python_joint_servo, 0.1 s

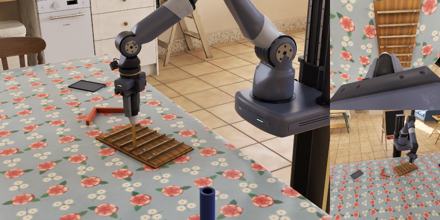R joints 7 46 74 0 60 51, 573 -64 150, 0 -1 -100, -85 -53 0, 36. Torso joints 499. Base. Camera 1099 1287 773, -39 -83 -40, -90 44 -3
arm.servo_j([0.122, 0.809, 1.285, -0.005, 1.050, 0.892])
arm.gripper.move(0.036)
torso.move(0.499)
base.move(0.000, 0.000, 0.000)

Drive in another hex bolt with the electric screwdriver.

arm.servo_j([0.122, 0.827, 1.301, -0.003, 1.015, 0.891])
arm.gripper.move(0.000)
torso.move(0.498)
